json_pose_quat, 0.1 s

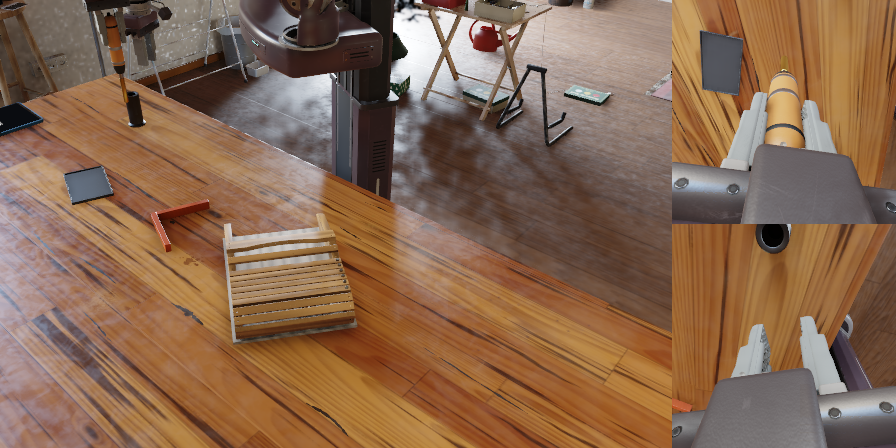R 380 -235 203, 1 0 -100, -61 -79 -1, 30. L 456 -84 316, 0 -1 -100, -99 -13 0, 30. Base. Camera 486 1469 825, -29 -76 -58, -94 35 0
{"right": {"position": [0.380, -0.235, 0.203], "rotation": [0.003, -0.947, 0.320, -0.003], "gripper": 0.030}, "left": {"position": [0.456, -0.084, 0.316], "rotation": [0.003, 0.750, -0.661, 0.003], "gripper": 0.030}, "base": [0.000, 0.000, 0.000]}

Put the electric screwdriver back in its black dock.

{"right": {"position": [0.379, -0.234, 0.203], "rotation": [0.002, -0.947, 0.320, -0.003]}, "left": {"position": [0.455, -0.084, 0.317], "rotation": [0.004, 0.750, -0.661, 0.004], "gripper": 0.019}, "base": [0.007, -0.046, -0.101]}
